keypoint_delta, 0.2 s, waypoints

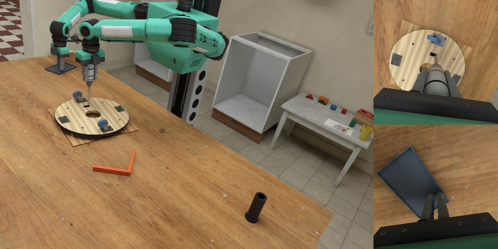R -563 721 1558, 1 100 0, 73 -1 -69, 9. L -310 576 1191, -1 100 1, 65 0 76, 35. Base. Camera 752, 10 52 85, 98 -19 0

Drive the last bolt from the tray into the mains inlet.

R497510497496501502502501495 L500505499477500473522500527 B500500500
